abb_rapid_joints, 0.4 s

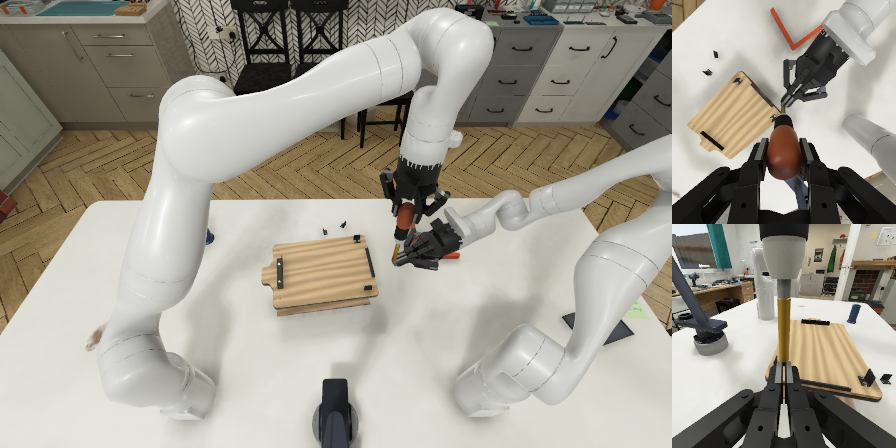R joints -46 62 -40 115 -31 62 145, 339 -173 924, -32 92 -23, 95 33 0, 2. L joints 54 35 -15 49 8 96 -31, 331 -150 1116, -1 0 -100, -55 -83 1, 34. Camera -84 -1 1581, 63 -1 -77, -1 -100 0
T_ROB_R: MoveAbsJ [-46.0,62.1,-40.3,115.0,-30.5,61.6,144.6], vmax, fine, tool0;
T_ROB_R: g_MoveTo 1.8;
T_ROB_L: MoveAbsJ [53.9,35.5,-14.5,49.0,7.8,96.4,-31.4], vmax, fine, tool0;
T_ROB_L: g_MoveTo 34.3;

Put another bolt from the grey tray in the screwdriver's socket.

T_ROB_R: MoveAbsJ [-46.0,62.2,-40.3,114.9,-30.5,61.6,144.6], vmax, fine, tool0;
T_ROB_R: g_MoveTo 0.0;
T_ROB_L: MoveAbsJ [52.4,35.9,-18.0,48.8,9.8,96.8,-15.1], vmax, fine, tool0;
T_ROB_L: g_MoveTo 0.3;
